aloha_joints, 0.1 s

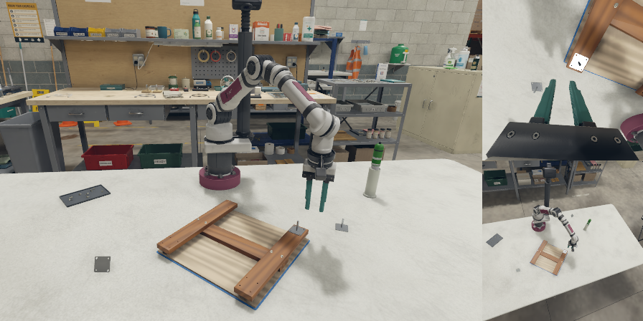R joints -27 48 73 -15 75 -151, 415 241 868, -12 6 -99, -44 -90 0, 27. Camera 1093 -66 1278, -92 13 -36, 13 99 2
[-0.475, 0.842, 1.271, -0.256, 1.310, -2.629, 0.34]

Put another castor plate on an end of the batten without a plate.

[-0.565, 0.888, 1.180, -0.266, 1.360, -2.571, 0.40]
